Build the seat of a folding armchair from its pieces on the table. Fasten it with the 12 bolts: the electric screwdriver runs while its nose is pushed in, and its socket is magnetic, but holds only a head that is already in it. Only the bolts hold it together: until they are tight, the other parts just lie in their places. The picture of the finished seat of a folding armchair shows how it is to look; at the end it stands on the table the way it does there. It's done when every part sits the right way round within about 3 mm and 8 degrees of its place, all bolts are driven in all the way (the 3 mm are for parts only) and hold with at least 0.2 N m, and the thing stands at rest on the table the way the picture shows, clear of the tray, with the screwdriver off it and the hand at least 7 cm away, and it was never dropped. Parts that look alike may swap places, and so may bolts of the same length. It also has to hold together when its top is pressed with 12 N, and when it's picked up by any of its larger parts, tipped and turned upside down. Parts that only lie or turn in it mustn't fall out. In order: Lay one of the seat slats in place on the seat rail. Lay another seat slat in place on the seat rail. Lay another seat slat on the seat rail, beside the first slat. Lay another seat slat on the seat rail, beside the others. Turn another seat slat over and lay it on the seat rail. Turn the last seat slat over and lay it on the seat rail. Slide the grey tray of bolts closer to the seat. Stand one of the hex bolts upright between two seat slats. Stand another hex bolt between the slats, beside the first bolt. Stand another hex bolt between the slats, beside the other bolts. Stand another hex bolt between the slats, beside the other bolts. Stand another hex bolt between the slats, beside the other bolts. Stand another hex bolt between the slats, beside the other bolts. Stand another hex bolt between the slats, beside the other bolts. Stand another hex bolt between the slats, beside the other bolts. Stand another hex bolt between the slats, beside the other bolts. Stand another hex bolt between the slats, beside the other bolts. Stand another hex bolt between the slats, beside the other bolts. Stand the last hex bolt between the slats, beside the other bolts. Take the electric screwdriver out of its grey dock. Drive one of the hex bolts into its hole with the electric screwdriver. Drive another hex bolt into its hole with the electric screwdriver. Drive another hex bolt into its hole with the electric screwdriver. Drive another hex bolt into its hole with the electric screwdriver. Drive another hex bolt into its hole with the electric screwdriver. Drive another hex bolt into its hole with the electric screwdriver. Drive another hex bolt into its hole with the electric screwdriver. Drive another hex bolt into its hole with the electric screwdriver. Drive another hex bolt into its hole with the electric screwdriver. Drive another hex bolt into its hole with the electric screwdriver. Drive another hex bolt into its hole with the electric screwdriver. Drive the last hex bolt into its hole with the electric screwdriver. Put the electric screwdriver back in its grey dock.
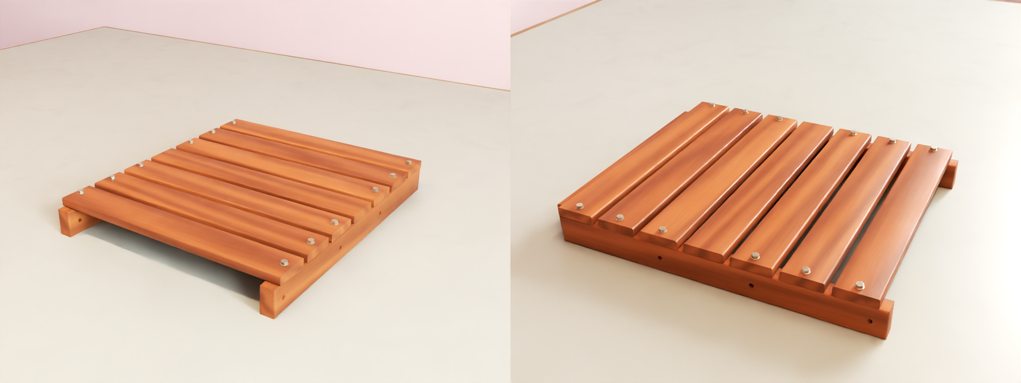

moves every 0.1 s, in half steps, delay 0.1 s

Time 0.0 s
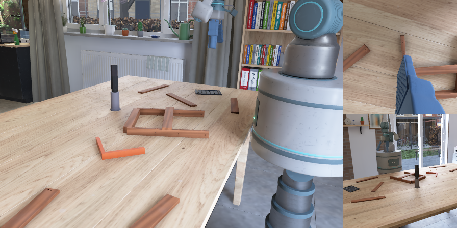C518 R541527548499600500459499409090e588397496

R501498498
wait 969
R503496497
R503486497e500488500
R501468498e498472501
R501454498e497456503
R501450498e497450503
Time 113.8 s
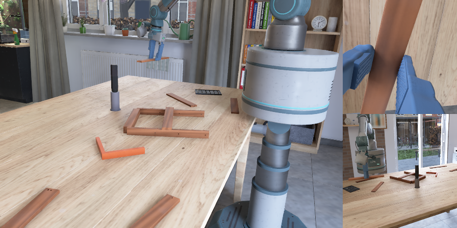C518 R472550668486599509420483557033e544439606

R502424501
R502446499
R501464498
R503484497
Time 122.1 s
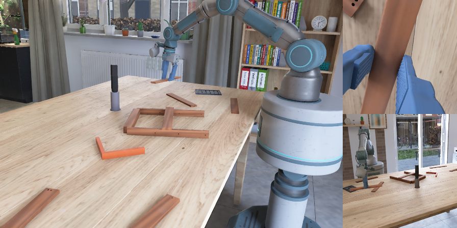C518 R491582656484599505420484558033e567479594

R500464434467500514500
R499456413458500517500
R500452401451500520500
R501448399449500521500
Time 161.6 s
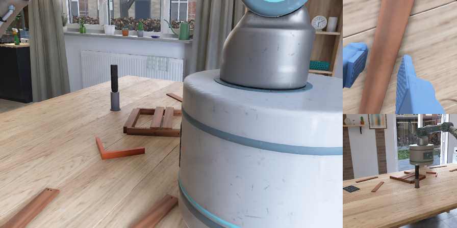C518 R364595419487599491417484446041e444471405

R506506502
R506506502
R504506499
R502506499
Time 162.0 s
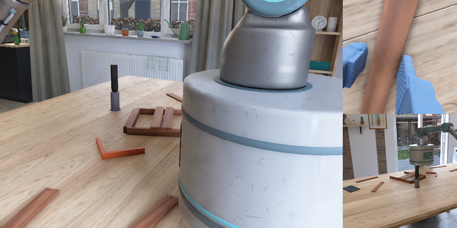C518 R365598419487599491417484446041e444472405

R500506500
R502508501
R504508499
R504506499
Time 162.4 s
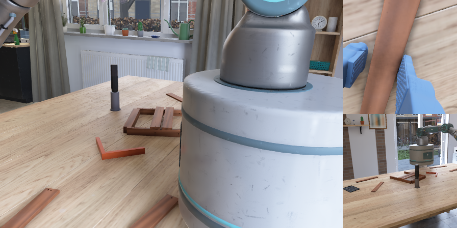C518 R364599419487599491417484446041e443474405

R502496499
hold
hold
hold
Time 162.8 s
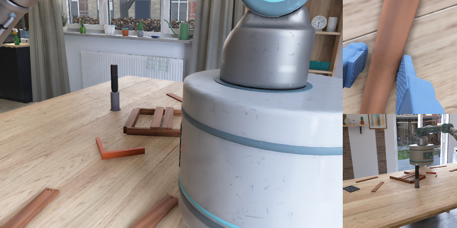C518 R364599418487599491417484446041e443474405

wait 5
R502498501500500500495
R502502501
hold
R502502499
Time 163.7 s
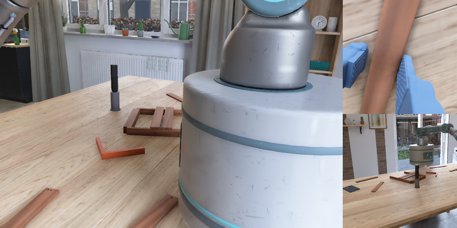C518 R364599419487599491417484446037e443474405

R501502498499498502500
hold
R501502498499500502463
hold
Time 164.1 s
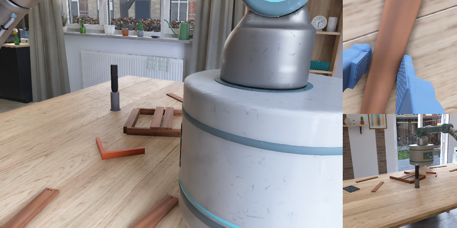C518 R364599419487599491418484446035e443474405

hold
hold
hold
hold
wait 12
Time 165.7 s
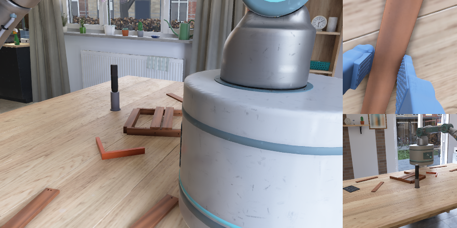C518 R364599419486599491418483446033e443474405

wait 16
R502500499
R502492499
R502480499
R502460499
R505444504
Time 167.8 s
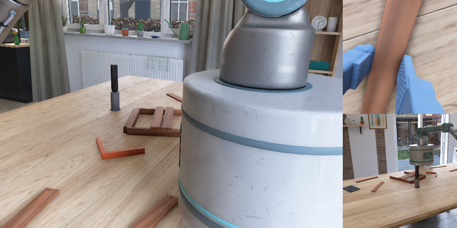C518 R364596418486599491418483446033e444470405

R514432508497498503500
R523426515492498508500
R537424525484496514500
R549430534480496519500
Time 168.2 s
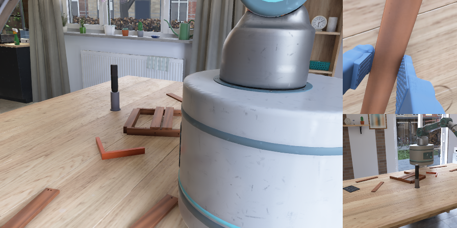C518 R369581421480597485420475446033e448453409

R561434544475494524500
R570438546472494527500
R574440549471494529500
R573440551471492529500
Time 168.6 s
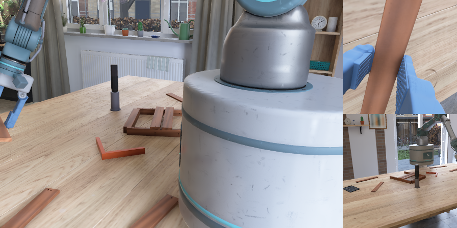C518 R383568432462586468430450450033e461438423

R571440551473492530500
R569442550473494530500
R572442549473494530500
R574440549471494531500
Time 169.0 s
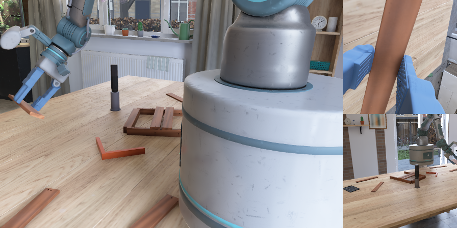C518 R398555443446568451446427459033e474434438

R575438552471494531500
R575438552473494532500
R575438552473494532500
R575436552472494534500
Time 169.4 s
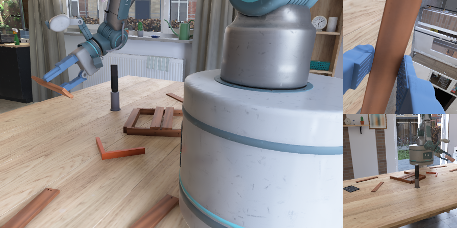C518 R413542455434542438467409473033e488436452

R575436552472494534500
R572442549475494530500
R564450540478496527500
R552458531482496522500
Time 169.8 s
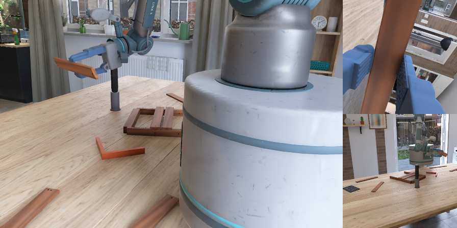C518 R428530467429515432490401489033e499442462

R536470518488496515500
R522482510492498508500
R510490503
hold
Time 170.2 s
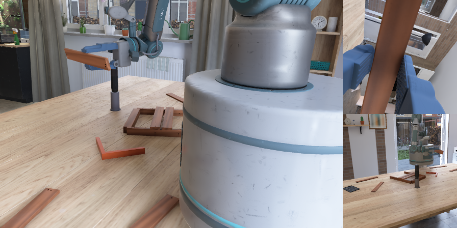C518 R433525470429505430498400496033e502445465

hold
R501498496499500502500
hold
hold
hold
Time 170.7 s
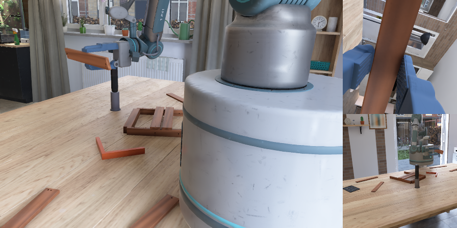C518 R433526470429504430498400496033e502445465

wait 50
R501492498
R501484496
R505476497501500498500
R510470501501500496500
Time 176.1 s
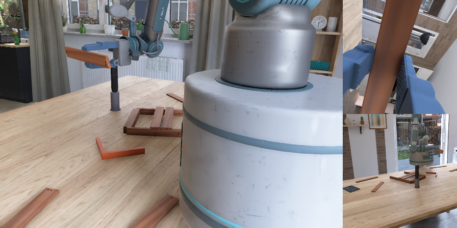C518 R434523470428504430498400496033e503443464

R520474510505502491500
R532488519507504483500
R545508527509506475500
R556530532511508468500
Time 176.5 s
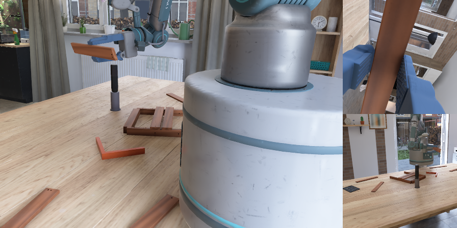C518 R440521474428516433486401492033e508436463

R564550538513510462500
R570564546516512459500
R576570550518516457500
R577568552518518457500
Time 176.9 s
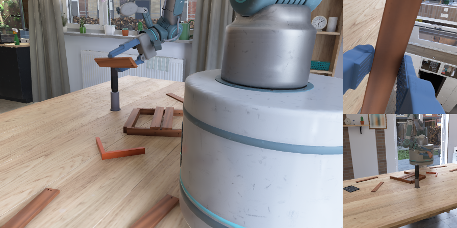C518 R455535484430543442457411486033e517433464

R577564552518518457500
R576564550518520457500
R576564550519522460500
R577564550519524460500
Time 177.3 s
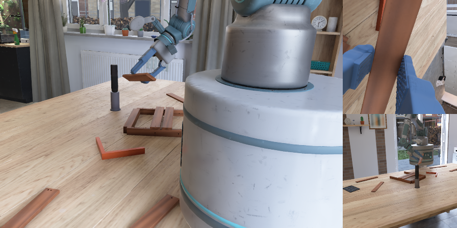C518 R472549496440569459430430486033e523430464

R579564551521524460500
R582564549521526462500
R582564549522526465500
R581562551524526465500
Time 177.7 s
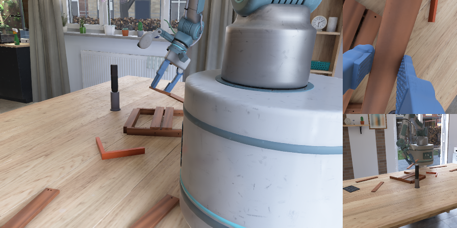C518 R489564507456587480412454493033e527430465

R574560547521524468500
R562556540518522474500
R545554531516516480500
R532554521512512485500
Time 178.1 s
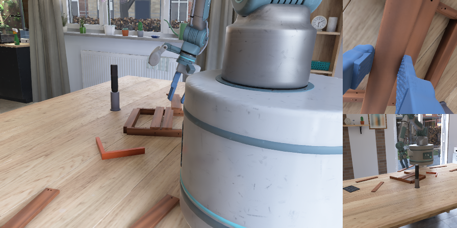C518 R503577517472596497404472503033e529434467

R520550512509508490500
R508542502
R501530496
R499518496
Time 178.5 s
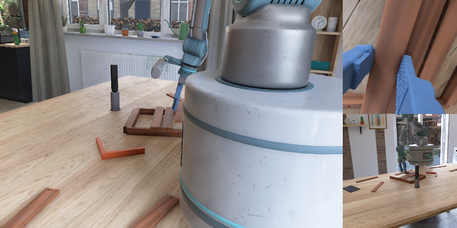C518 R506587518476597502403476505033e528441471

R501508498
R501502498
hold
hold
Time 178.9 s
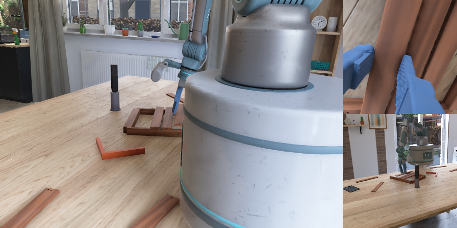C518 R506588518476597502403476505033e528442471

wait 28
R501498496
R499502496500498500500
R499506496
R497508495500498500500
R497506495
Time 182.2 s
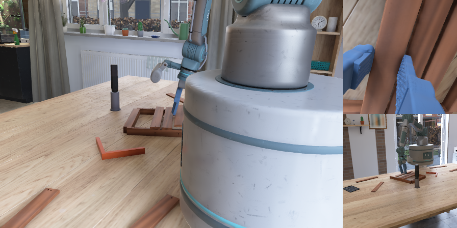C518 R505590518476597501403476504033e527444472

R497506497
R499504498
R501506498
R501504498
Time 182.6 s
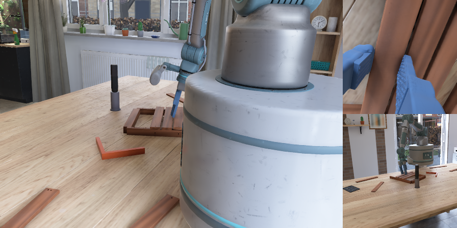C518 R505592518476597501403476504033e527445472

R501496498
hold
hold
hold
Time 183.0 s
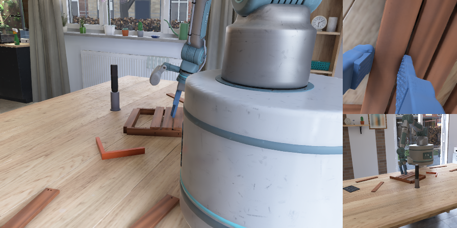C518 R505592518476597501403476504033e527445472

hold
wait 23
R501498496500500500514
R501498496500500500508
hold
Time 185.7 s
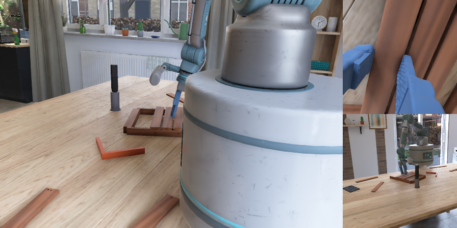C518 R505592518476597501403476504034e527445472

R501498498
hold
hold
hold
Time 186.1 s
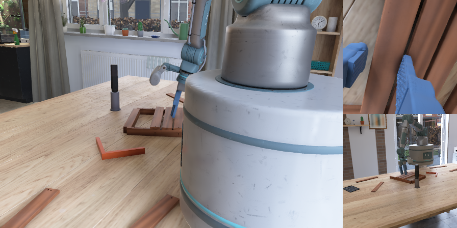C518 R505592518476597501403476504041e527445472

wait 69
R501492498
R501484496
R501468496
R501452498
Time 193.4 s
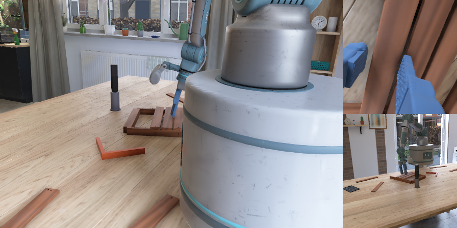C518 R505589518476597501403476504041e527442471

R500434500
R498418499
R498406499
R501402496
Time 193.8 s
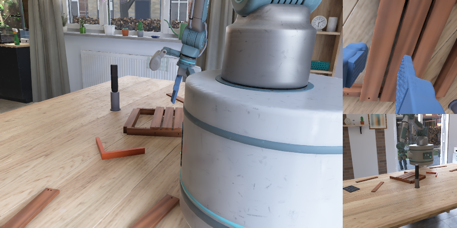C518 R504572518476597501403476504041e528430465

R501400496
R501398496
R501398498
R501402496
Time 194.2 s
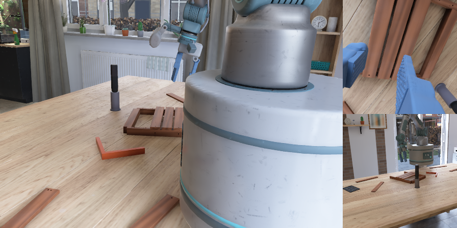C518 R504551518476597502403476504041e529416455

R501418496
R503436497
R502458499
R502472499
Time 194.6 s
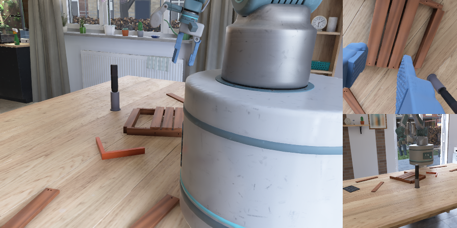C518 R504536518476597501403476504041e531408448

R503486497
hold
R501496498
hold
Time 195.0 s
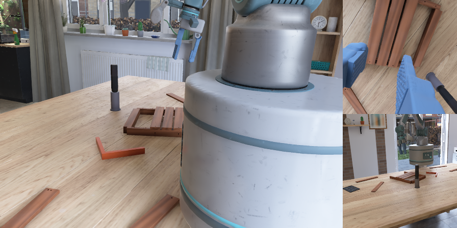C518 R504535518476597501403476504041e531408447

hold
R501498496
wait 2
B499498500
B497490500
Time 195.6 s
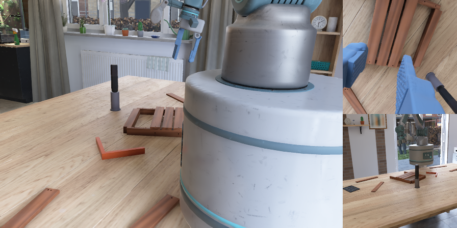C518 R504535518476597501403476504041e531408448

B495480500
B492469500
B490460499
B487451499
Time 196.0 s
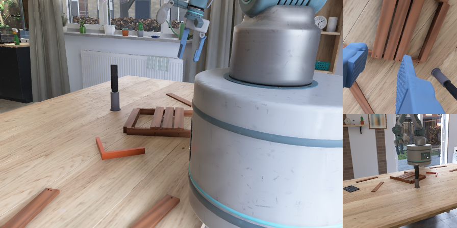C518 R513535528476597501403476504041e539408458

B485445500
B484440500
B484437499
B484436499
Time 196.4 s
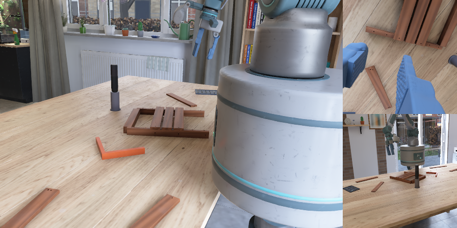C518 R529535549476597501403476504041e555408479

B484437500
B484440500
B485444499
B487450499
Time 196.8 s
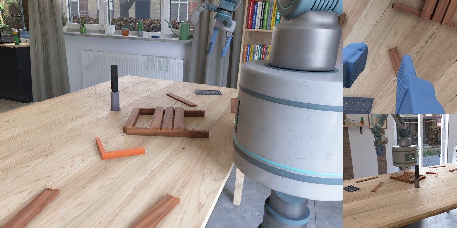C518 R546535570476597501403475504041e572408499

B489458500
B491468500
B494478500
B497489500
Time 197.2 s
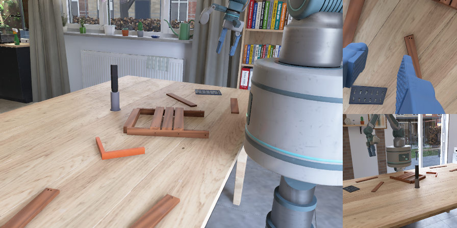C518 R556535582475597501403475504041e582408511

hold
hold
hold
hold
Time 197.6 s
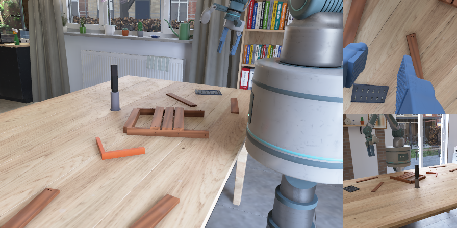C518 R556535582476597501403476504041e582408512

hold
hold
hold
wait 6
R501500496
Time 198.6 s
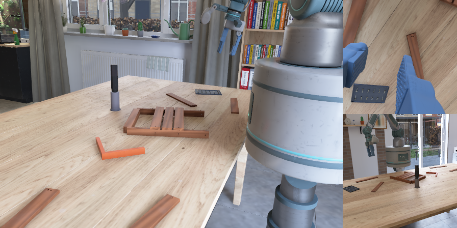C518 R556535582476597501403476504041e582408512

R501508496
R501518498e499526502
R501530498e500540500
R501540496e500550500
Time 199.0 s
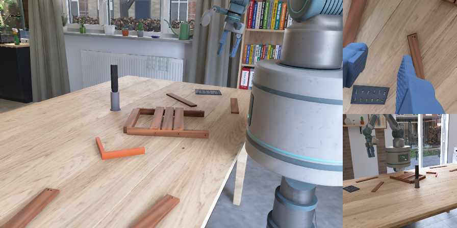C518 R556540582476597501403476504041e582412512

R501546496e500554500
R501554498e499562502
R501562498e500572500
R501566498e501580496
